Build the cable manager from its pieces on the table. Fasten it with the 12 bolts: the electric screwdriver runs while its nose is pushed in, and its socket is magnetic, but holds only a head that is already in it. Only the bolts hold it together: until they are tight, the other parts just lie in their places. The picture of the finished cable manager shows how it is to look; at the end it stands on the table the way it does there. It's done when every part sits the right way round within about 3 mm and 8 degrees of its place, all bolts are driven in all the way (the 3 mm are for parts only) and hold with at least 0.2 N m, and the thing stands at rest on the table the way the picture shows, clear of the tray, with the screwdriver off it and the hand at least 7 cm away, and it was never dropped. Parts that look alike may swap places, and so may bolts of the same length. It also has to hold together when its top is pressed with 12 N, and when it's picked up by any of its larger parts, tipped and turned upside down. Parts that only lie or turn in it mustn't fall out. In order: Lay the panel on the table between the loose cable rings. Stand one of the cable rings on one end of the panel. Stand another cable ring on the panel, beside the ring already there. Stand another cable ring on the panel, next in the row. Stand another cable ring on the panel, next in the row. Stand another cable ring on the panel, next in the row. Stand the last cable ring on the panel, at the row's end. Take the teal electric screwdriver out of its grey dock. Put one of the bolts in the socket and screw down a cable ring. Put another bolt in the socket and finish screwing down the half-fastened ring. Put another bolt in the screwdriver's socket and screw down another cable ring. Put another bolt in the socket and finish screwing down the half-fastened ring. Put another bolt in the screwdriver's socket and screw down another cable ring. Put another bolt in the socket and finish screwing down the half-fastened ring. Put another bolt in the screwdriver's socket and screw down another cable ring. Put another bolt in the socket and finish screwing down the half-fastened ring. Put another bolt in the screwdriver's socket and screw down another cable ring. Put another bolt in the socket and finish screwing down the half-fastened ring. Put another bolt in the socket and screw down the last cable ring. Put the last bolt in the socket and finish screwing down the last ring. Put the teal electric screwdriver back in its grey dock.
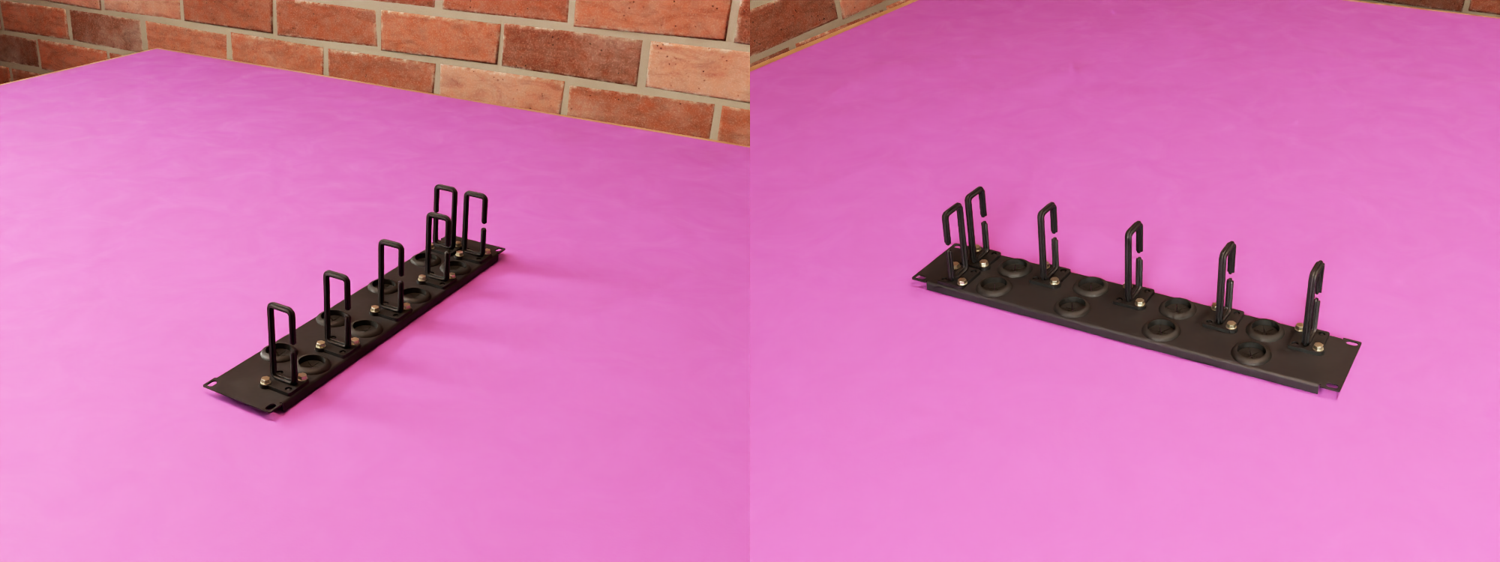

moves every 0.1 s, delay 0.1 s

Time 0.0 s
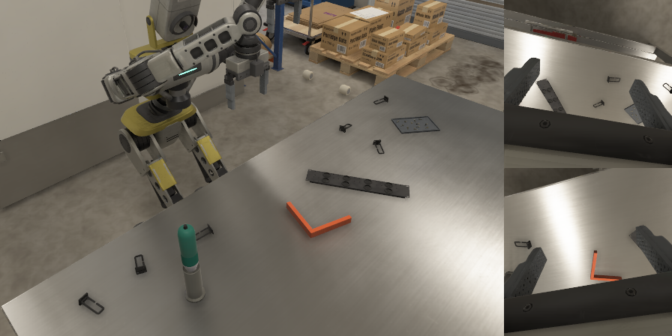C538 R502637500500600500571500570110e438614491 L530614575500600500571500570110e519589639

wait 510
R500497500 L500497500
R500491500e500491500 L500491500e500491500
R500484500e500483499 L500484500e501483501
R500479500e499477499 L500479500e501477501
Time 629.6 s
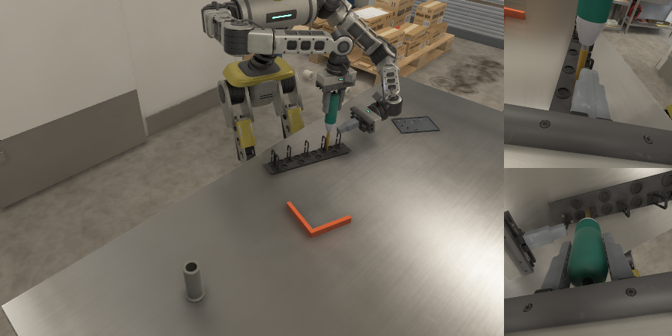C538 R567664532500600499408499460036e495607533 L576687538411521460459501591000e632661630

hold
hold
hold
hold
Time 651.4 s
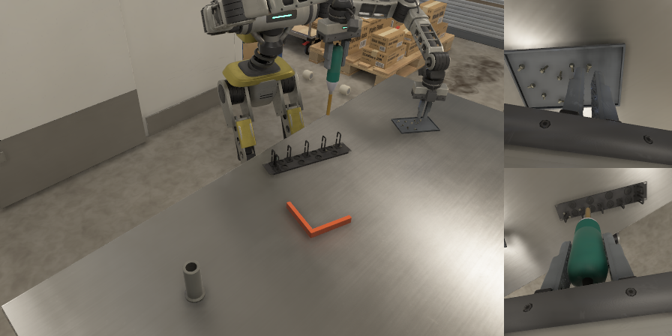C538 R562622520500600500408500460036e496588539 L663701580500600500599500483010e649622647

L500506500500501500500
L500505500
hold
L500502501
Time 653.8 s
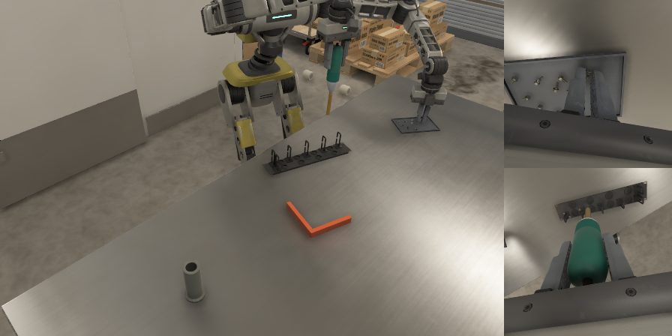C538 R562622520500600500408500460036e496588539 L663704581500600500598500482008e649623648

L499500495
hold
hold
hold
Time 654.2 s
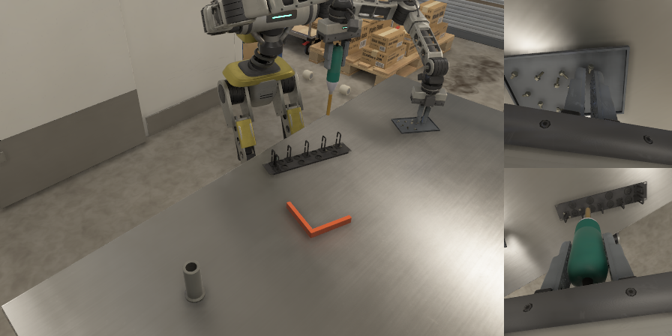C538 R562622520500600500408500460036e496588539 L663705580500600500598500482008e649623646

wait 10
L500501500500500500503
L500502500500500500503
L500502501500500500497
hold
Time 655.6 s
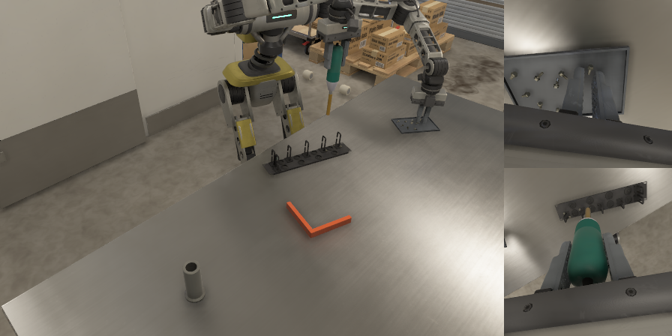C538 R562622520500600500408500460036e496588539 L663705580500600499598500482007e649623646

L500501502
hold
hold
L500501501500500500493
hold
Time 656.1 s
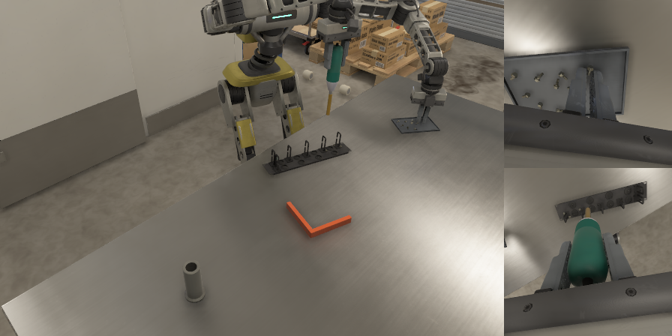C538 R562622520500600500408500460036e496588539 L663705580500600499598500482007e649623646

hold
hold
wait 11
R502500501 L500500500
R513506506 L500496500
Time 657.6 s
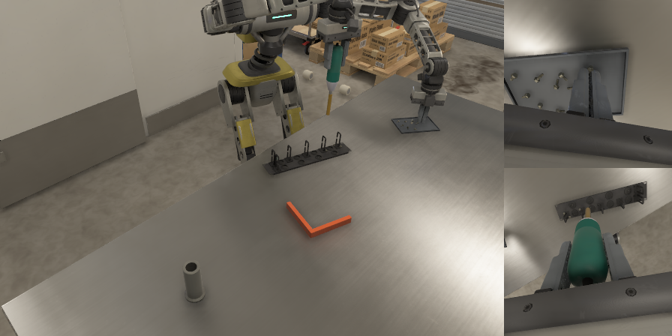C538 R562622520500600500408500460036e496588539 L663705580500600499598500482002e649623647

R523511511 L498492499500501501500
R518508509 L493488496499508502500
L487486492497517504500
R499499500500500499500 L478487487495526507500
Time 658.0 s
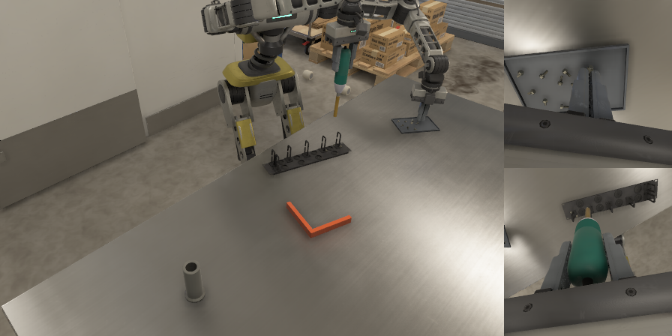C538 R569625523500600500409500460036e501589540 L662702580498600499597501477002e649623647

L471491483492534509500
L468493480490538509500
L468493480488538508500e500499492
L468492480487537507500
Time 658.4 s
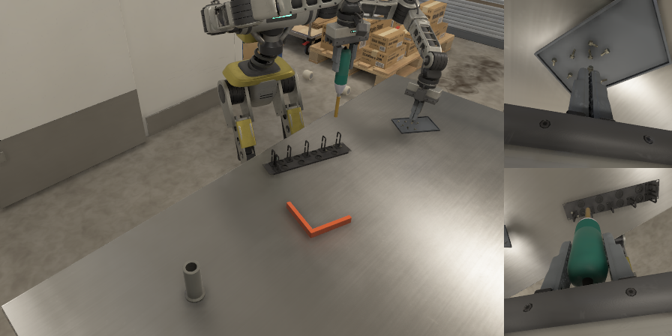C538 R569625523500600500408500460036e501589540 L650697573484598492575507434002e649623646

L469492481485537507500
L469493482483537506500
L470492482482536505500
L470492481480535504500
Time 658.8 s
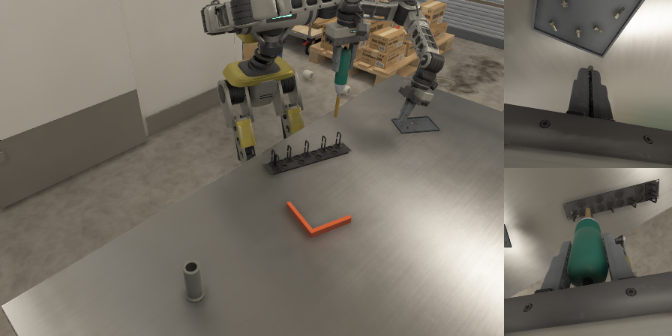C538 R569625523500600500409500460036e501589540 L637694564468593484528493404002e649624643

L470493480479535504500
L469492480477534503500
L468491480476533502500
L469490482474531501500
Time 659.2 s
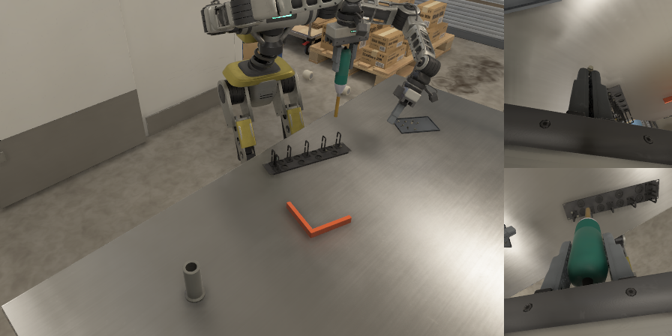C538 R569625523500600500409500460036e501589540 L623690556452585477478463410002e648627639

L470490482473530501500
L470491482472529500500
L470491481471529500500
L470491480469527499500
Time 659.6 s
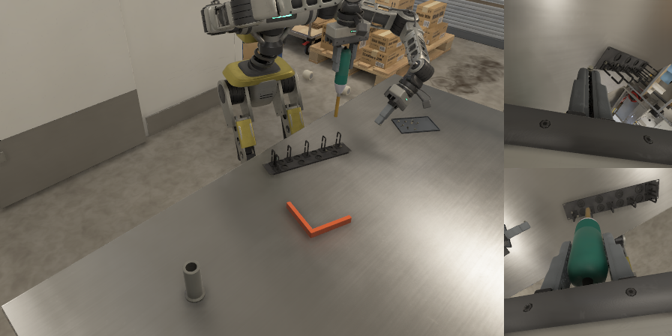C538 R569625523500600500409500460036e501589540 L610686548439573470445434450002e647632635

L470492480468525499500e494513488
L470492481467524498500
L470492482466523497500
L470490481465521497500
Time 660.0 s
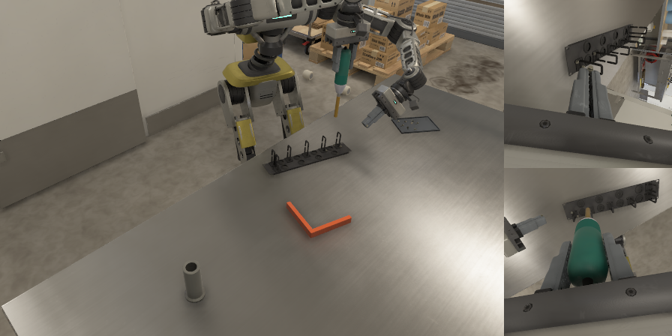C538 R569626523500600500409500460036e501590540 L596683539427559465435425509002e644638629

L469489480464519497500
L469489480463517496500
L469490482463516496500
L470491482463514495500
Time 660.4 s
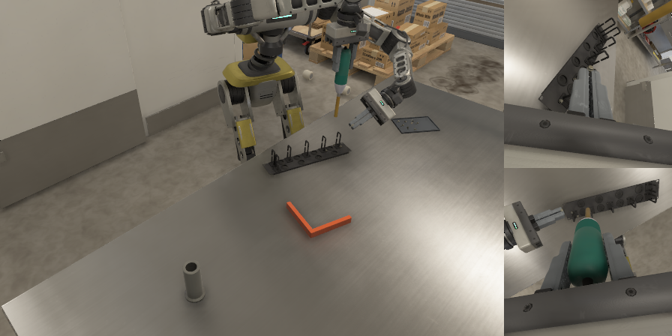C538 R569625523500600500409500460036e501590540 L583678530419542460442449563002e638647623

L472492482464512496500
L478493486471509497500
L486495491481505497500
L493497496490502498500
